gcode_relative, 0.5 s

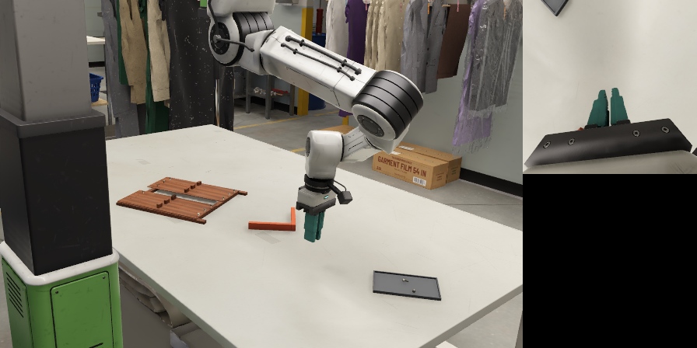R 491 -85 78, -1 6 -100, -99 -15 0, 10. Base. Camera -409 -952 644, 61 72 -32, 77 -64 3

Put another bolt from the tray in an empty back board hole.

G91 G1 X42.6 Y-104.8 Z-4.4 A2.6 B0.4 C-29.9 S10.1
